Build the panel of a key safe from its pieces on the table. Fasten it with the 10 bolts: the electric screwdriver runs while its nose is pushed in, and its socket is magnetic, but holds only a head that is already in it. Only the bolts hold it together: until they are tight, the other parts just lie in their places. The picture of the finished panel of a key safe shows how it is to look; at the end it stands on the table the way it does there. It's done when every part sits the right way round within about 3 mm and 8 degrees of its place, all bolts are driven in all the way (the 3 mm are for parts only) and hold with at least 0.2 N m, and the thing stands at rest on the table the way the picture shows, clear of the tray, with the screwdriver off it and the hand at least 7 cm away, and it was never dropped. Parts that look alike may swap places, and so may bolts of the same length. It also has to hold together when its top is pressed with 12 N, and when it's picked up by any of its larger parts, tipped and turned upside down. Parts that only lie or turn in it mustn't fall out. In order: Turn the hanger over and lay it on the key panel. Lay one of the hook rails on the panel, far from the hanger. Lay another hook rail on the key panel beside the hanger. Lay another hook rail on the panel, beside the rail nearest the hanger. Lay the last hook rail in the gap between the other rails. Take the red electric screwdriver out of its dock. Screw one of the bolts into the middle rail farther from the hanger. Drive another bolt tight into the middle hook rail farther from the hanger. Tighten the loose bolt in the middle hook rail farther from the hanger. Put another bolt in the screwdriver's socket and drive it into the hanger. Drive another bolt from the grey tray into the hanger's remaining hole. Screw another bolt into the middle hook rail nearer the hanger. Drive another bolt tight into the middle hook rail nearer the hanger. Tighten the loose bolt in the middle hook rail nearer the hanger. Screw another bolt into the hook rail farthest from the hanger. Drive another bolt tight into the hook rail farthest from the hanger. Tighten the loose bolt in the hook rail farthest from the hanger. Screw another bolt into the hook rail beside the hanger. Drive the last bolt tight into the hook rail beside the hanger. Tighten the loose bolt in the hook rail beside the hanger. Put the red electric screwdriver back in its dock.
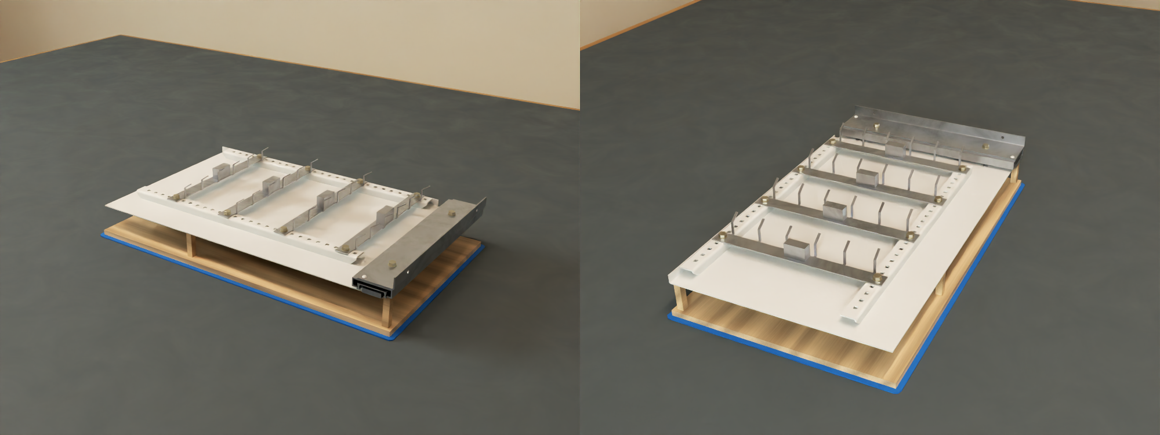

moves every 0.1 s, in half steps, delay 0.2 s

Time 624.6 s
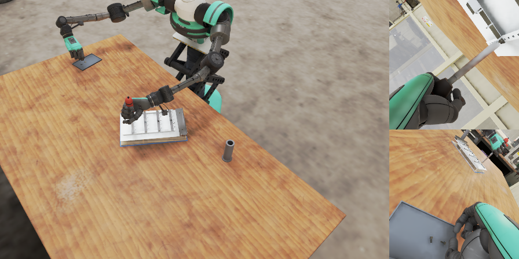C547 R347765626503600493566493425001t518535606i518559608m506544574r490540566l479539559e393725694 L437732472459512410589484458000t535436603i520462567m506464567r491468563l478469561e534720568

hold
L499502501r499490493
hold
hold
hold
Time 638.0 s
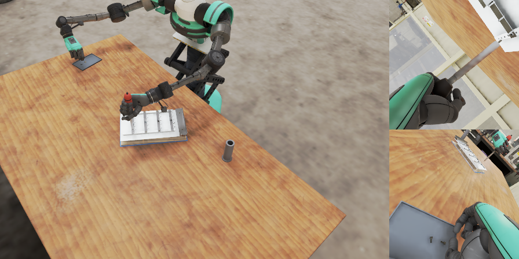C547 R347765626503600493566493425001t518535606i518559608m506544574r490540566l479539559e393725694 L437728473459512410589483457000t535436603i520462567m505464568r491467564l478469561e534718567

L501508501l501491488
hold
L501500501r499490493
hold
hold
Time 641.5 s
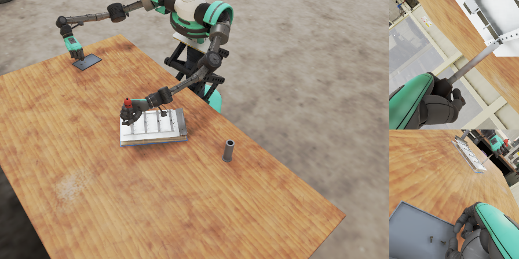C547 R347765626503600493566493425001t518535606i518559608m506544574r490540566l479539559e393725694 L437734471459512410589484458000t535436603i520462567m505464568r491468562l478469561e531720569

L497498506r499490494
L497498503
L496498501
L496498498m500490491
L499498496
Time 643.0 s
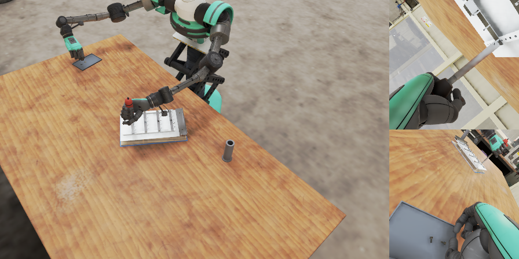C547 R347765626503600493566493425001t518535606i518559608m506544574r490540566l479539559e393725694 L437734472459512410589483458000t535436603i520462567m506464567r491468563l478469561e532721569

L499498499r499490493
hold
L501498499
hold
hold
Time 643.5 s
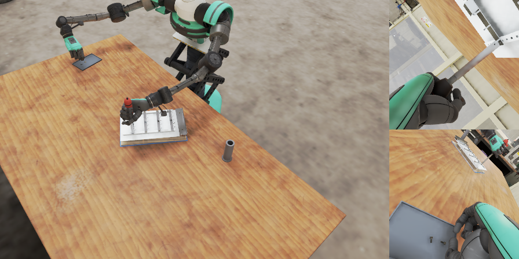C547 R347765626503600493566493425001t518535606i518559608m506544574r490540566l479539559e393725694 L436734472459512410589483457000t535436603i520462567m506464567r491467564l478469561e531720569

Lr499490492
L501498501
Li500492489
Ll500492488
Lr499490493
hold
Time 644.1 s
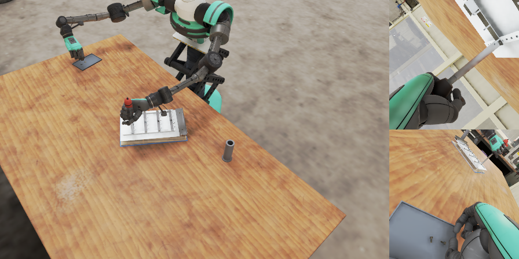C547 R347765626503600493566493425001t518535606i518559608m506544574r490540566l479539559e393725694 L437734472459512410589483458000t535436603i520462567m506464567r491468563l478469561e532721569

hold
Lm499490492
L501500501
hold
Lr499490494
L499502499
L497502497
L499502496
L504500496i501492489
L507500499r498490495e513498496
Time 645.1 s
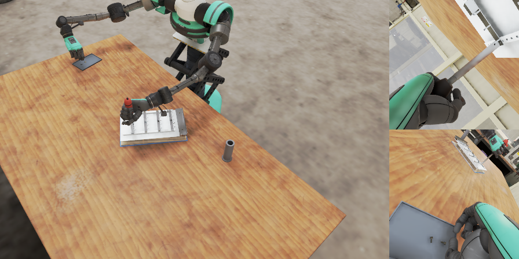C547 R347765626503600493566493425001t518535606i518559608m506544574r490540566l479539559e393725694 L436734472459512410589484457000t535436603i520462567m505464568r491468562l478469561e531720569

L507500502
L506500503
L503500506
L500500506499500499500m500490491
L498500504r499490494
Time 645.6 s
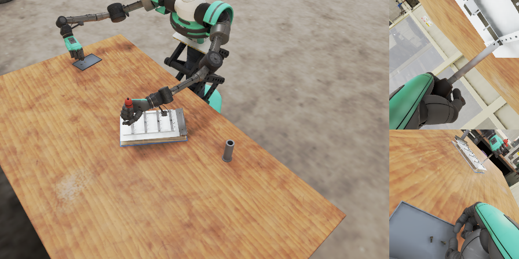C547 R347765626503600493566493425001t518535606i518559608m506544574r490540566l479539559e393725694 L437734472459512409589484458000t535436603i520462568m505464568r490468563l478469561e532720568

L496500501
L496502498
Lr499490493l501492487
L500500497m500490492
L502500496
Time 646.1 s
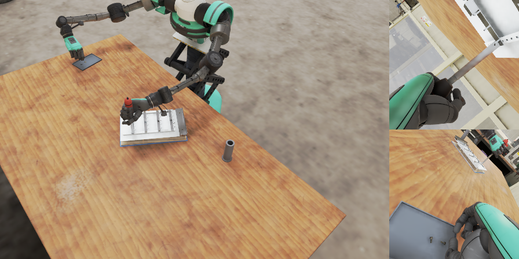C547 R347765626503600493566493425001t518535606i518559608m506544574r490540566l479539559e393725694 L437734472460512409589483458000t535436603i520462567m505464567r490467564l478469561e532720568

L503500497
L504500499
L506500500i501492488r499490492
L504500502
L503500503
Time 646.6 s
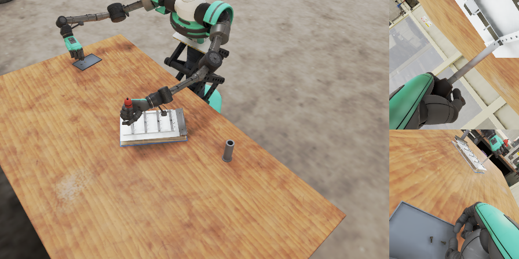C547 R347765626503600493566493425001t518535606i518559608m506544574r490540566l479539559e393725694 L437734472459513409589484458000t535436603i520462567m506464567r491467564l478469561e532720568

L500500503l501491488
Lr499490493
L499502501
L497502500
hold
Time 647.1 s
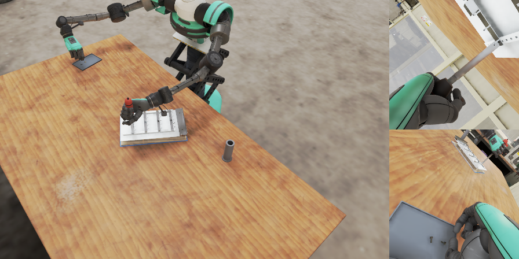C547 R347765626503600493566493425001t518535606i518559608m506544574r490540566l479539559e393725694 L437734472460512409589484458000t535436603i520462567m506464567r491468562l479469561e532720568

L499500499l500492488
hold
L501500499i500492488
hold
hold
L501500501
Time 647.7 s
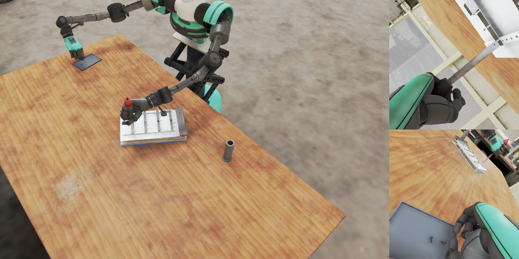C547 R347765626503600493566493425001t518535606i518559608m506544574r490540566l479539559e393725694 L437734472460513409589484458000t535436603i520462567m506464567r491468562l478469561e531720569

hold
hold
L500500500r498490495
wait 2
L500502500
L500506500r499490494
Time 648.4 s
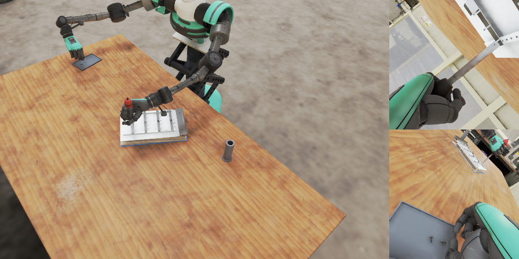C547 R347765626503600493566493425001t518535606i518559608m506544574r490540566l479539559e393725694 L437734472460513409589484458000t535436603i520462567m506464567r490468563l478469561e532720569

L500508500
L500508500
L500508500r499490493
L501508499
L501508499
hold
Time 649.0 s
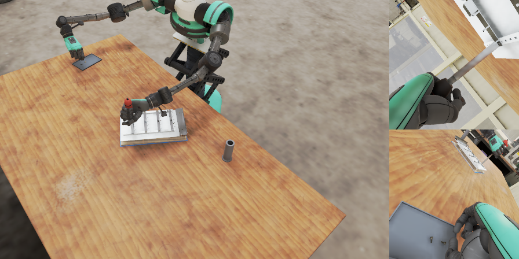C547 R347765626503600493566493425001t518535606i518559608m506544574r490540566l479539559e393725694 L437734472460513409589484458000t535436603i520462567m506464567r491467564l478469561e531720569

L500510500i501492489
hold
Lr499490492
hold
hold
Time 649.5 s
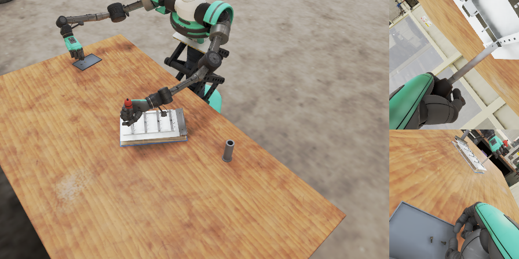C547 R347765626503600493566493425001t518535606i518559608m506544574r490540566l479539559e393725694 L437735472460513409589484458000t535436603i520462567m506464567r491467564l478469561e531720569

L500508500
Lr499490493
L501510501
hold
hold
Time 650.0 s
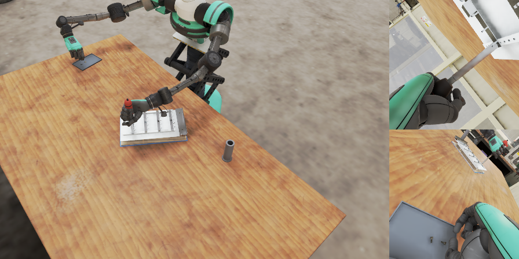C547 R347765626503600493566493425001t518535606i518559608m506544574r490540566l479539559e393725694 L437735472460513409589484458000t535436603i520462567m506464567r491468562l478469561e531720569

L500508500
hold
L500510500
Lr499490494
hold
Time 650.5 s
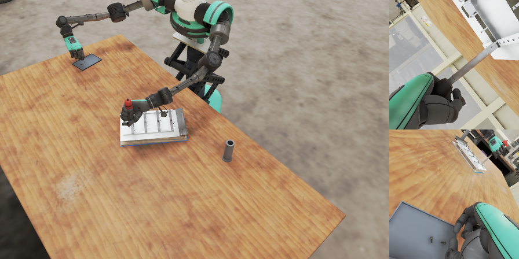C547 R347765626503600493566493425001t518535606i518559608m506544574r490540566l479539559e393725694 L437735472460513409589484458000t535436603i520462567m506464567r491468562l478469561e531720569

hold
hold
hold
L500510500r499489495
hold
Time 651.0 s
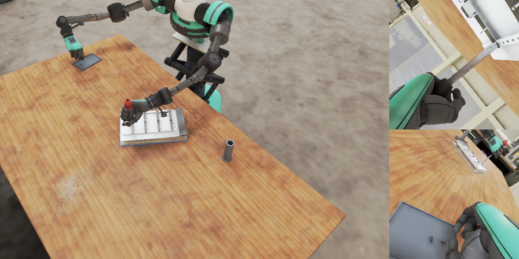C547 R347765626503600493566493425001t518535606i518559608m506544574r490540566l479539559e393725694 L437735472460513409589484458000t535436603i520462567m506464567r491468562l478469561e531720569

hold
hold
hold
hold
hold
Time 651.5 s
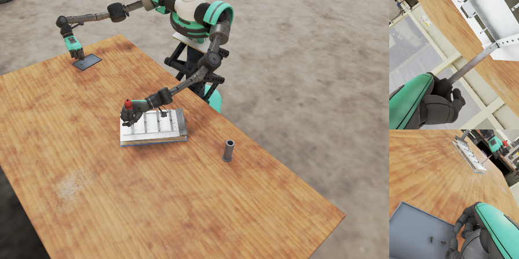C547 R347765626503600493566493425001t518535606i518559608m506544574r490540566l479539559e393725694 L437736472460513409589484458000t535436603i520462567m506464567r491467563l478469560e530720569

hold
Lr498490493
L501510501
hold
Lr499490492
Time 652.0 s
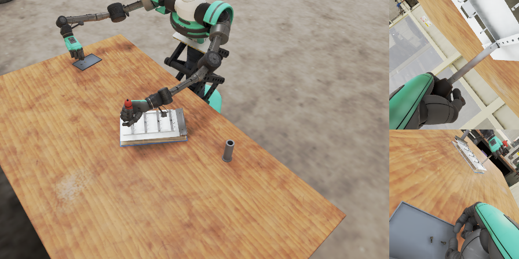C547 R347765626503600493566493425001t518535606i518559608m506544574r490540566l479539559e393725694 L437736472460513409589484458000t535436603i520462567m506464567r491467564l478469561e530720569

L500510500
hold
hold
hold
hold
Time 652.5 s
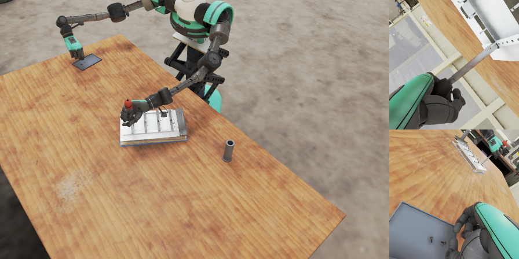C547 R347765626503600493566493425001t518535606i518559608m506544574r490540566l479539559e393725694 L437736472460513409589484458000t535436603i520462567m506464567r491467563l478469561e530721569

Lr499491492
hold
L500512500l500491489
Lr499490493
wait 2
Lr499490494
Ll500492488e477546522
L501510501i500492489
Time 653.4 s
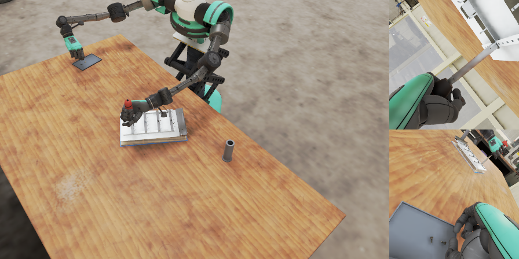C547 R347765626503600493566493425001t518535606i518559608m506544574r490540566l479539559e393725694 L437736472460513409589484458000t535436603i520462567m505464567r491468562l478469561e530720569

L504508499
L503500500
L501492501
L501488501
L501482499
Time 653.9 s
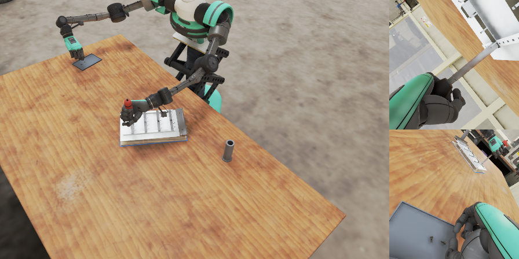C547 R347765626503600493566493425001t518535606i518559608m506544574r490540566l479539559e393725694 L436735472459513410589484458000t535436603i520462567m505464568r491468562l478469561e527725571

L500472500
L501464501
L500472503i501492489r498490494
L500484500
hold
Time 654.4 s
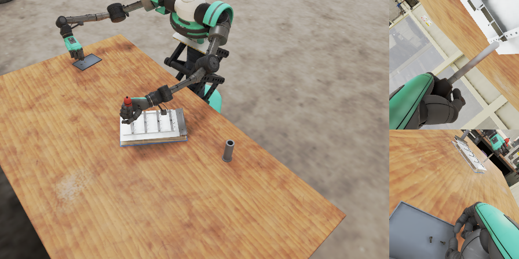C547 R347765626503600493566493425001t518535606i518559608m506544574r490540566l479539559e393725694 L437731472460512409589483458000t535436603i520462567m506464568r491468562l478469561e529724571

Lr499490495
hold
hold
L498498510r499490494
L496498528500504500500
L491498552500510500500l501492487
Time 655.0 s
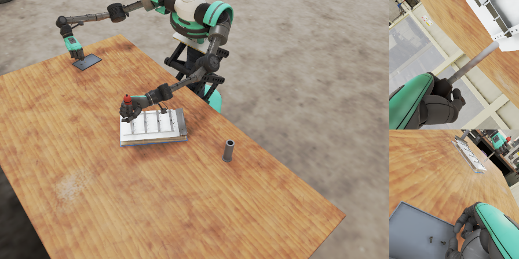C547 R347765626503600493566493425001t518535606i518559608m506544574r490540566l479539559e393725694 L436729472459512409589483458000t535436603i520462567m506464568r491467563l478469561e529724570

L487498577503516500500
L483498593503518500500
L480498598501520499500e548522504
L478498600500520500500
L478498600501520501500
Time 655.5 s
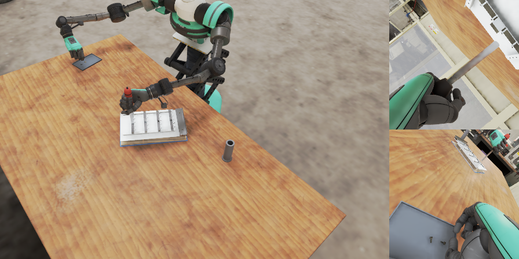C547 R347765626503600493566493425001t518535606i518559608m506544574r490540566l479539559e393725694 L434729486452512413585484450000t535436603i520462567m506464567r491467564l478469561e538730571

L481498591503518500500
L485496572501514499500r499491492
L490496548500510500500m499490492
hold
L498498507
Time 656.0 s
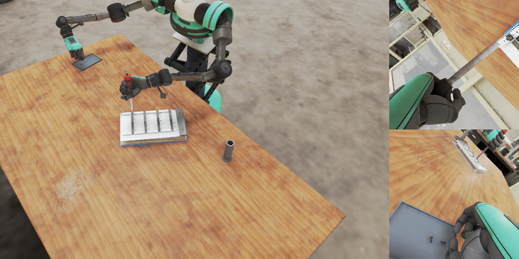C547 R347765626503600493566493425001t518535606i518559608m506544574r490540566l479539559e393725694 L429729508440512421577484439000t535436603i520462567m506464567r491467564l478469561e546734572

hold
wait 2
Lr498490494
L501498499501500499500m500490492
Ll500492488
L501498501
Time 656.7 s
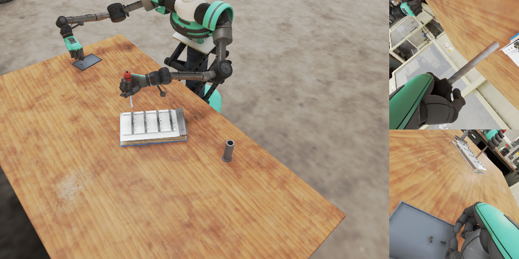C547 R347765626503600493566493425001t518535606i518559608m506544574r490540566l479539559e393725694 L427729512437512423575484436000t535436603i520462567m505464567r491468562l478469561e547735573

L500498500
L503498489
L504498477
L504500475r499490495
L502502479
L503508489
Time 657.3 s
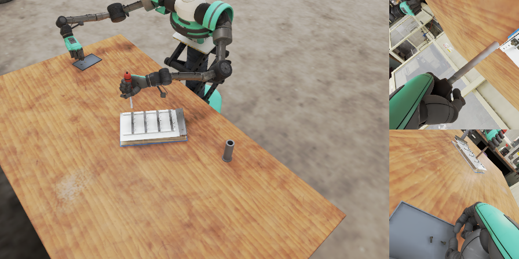C547 R347765626503600493566493425001t518535606i518559608m506544574r490540566l479539559e393725694 L428729510437512423575484436000t535436603i520462567m505464567r491468562l478469561e546734573

L503512497r499490494
L501516501
L500514500
L500508500
hold
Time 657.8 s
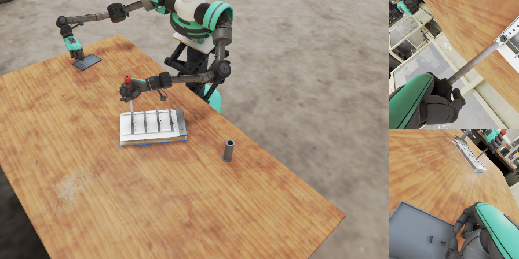C547 R347765626503600493566493425001t518535606i518559608m506544574r490540566l479539559e393725694 L428732507437512423575484436000t535436603i520462567m505464567r491467564l478469561e545735573

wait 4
Lr499491492
hold
hold
hold
Ll501491488
Lm500490492
L499498501
L499504501i500492488r498490494
L499510501
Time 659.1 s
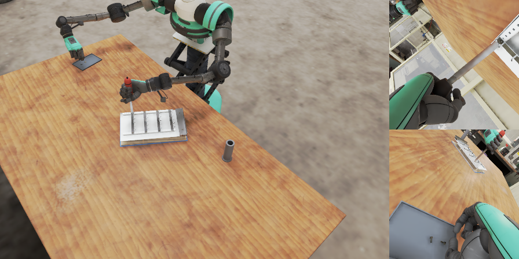C547 R347765626503600493566493425001t518535606i518559608m506544574r490540566l479539559e393725694 L428733507437512423575484436000t535436603i520462567m505464567r491468562l478469561e545736573

L501516501
L499518501
L499518501
L499516499
hold
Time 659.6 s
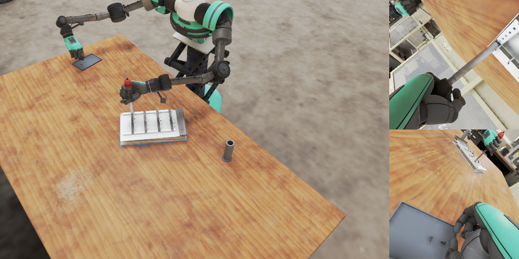C547 R347765626503600493566493425001t518535606i518559608m506544574r490540566l479539559e393725694 L428735507437512423575484436000t535436603i520462567m506464567r490468562l478469561e544736574

Lr499490495
L500512500l500492488
L501512501i501492489
hold
L500512503r499490494
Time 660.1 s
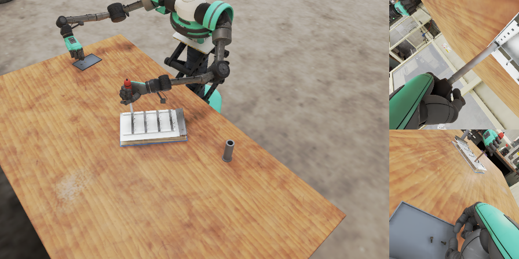C547 R347765626503600493566493425001t518535606i518559608m506544574r490540566l479539559e393725694 L428735506437513423575484436000t535436603i520462567m506464567r491468563l478469561e544736574

L500514503
hold
L497512503r499490493
hold
L499514501
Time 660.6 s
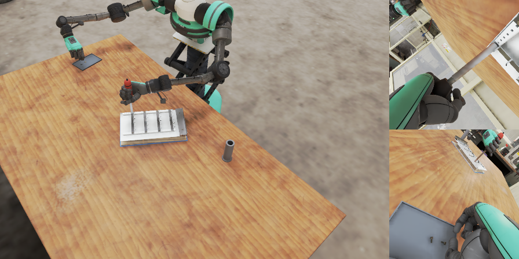C547 R347765626503600493566493425001t518535606i518559608m506544574r490540566l479539559e393725694 L428736506437513423575484436000t535436603i520462567m506464567r491467564l478469561e544737574

hold
L499512499
L500512500r499491492
Ll500492488
L500514503
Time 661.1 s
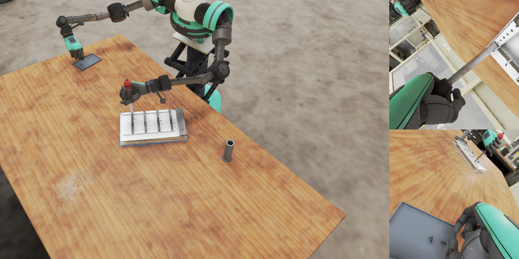C547 R347765626503600493566493425001t518535606i518559608m506544574r490540566l479539559e393725694 L427736506437513423575484436000t535436603i520462567m506464567r491467563l478469561e543737574

hold
hold
Lr499490494
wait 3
L499514501
Ll501492488
hold
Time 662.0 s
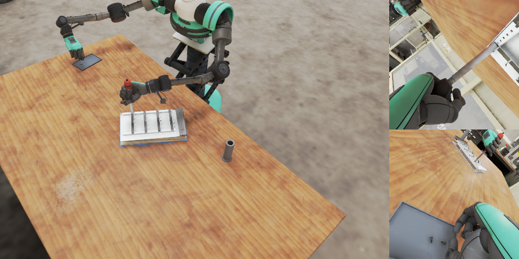C547 R347765626503600493566493425001t518535606i518559608m506544574r490540566l479539559e393725694 L428736506437513423575484436000t535436603i520462567m506464567r491468562l478469561e544737574

Lr498490495
hold
hold
hold
hold
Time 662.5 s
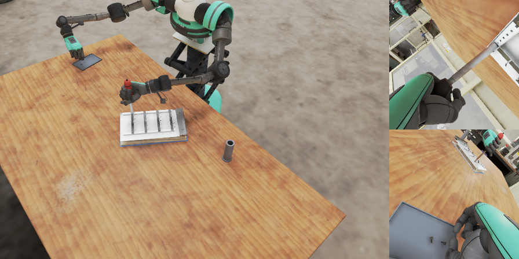C547 R347765626503600493566493425001t518535606i518559608m506544574r490540566l479539559e393725694 L428736506437513423575484436000t535436603i520462567m506464567r490468563l478469561e543737574

Lr499490493e465554538
L500512503
L500510500
L499500501
L500494500m500489493r499490493
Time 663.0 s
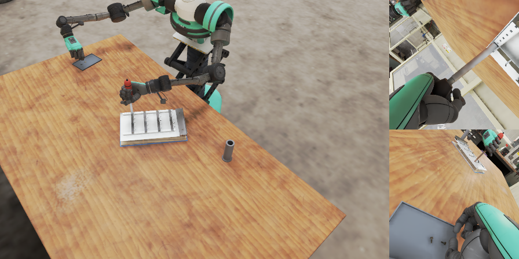C547 R347765626503600493566493425001t518535606i518559608m506544574r490540566l479539559e393725694 L428736506437513423575484436000t535436603i520462567m505464567r490467563l478469561e539742578

L501488501
L501482501
L501472501
L501466501
L500480503
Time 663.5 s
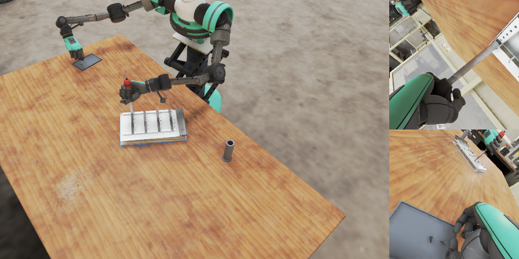C547 R347766626503600493566493425001t518535606i518559608m506544574r490540566l479539559e393725694 L427734506437513423575484436000t535436603i520462567m506464568r491467563l478469561e539742578

hold
L500498500r499491492
hold
Lm499490492
hold
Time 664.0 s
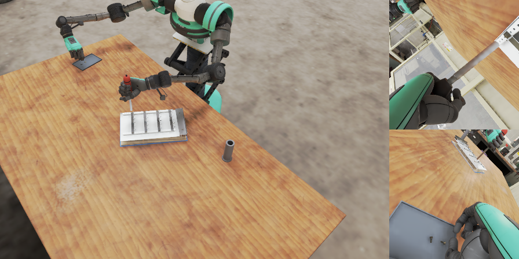C547 R347765626503600493566493425001t518535606i518559608m506544574r490540566l479539559e393725694 L427730506437512423575484436000t535436603i520462567m506464568r491467563l478469561e539741577

hold
hold
Lr499490494
hold
hold
Lm500490492
hold
Li500491490
hold
hold
hold
Lr498490495
Li501492489
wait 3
Lr499490493
hold
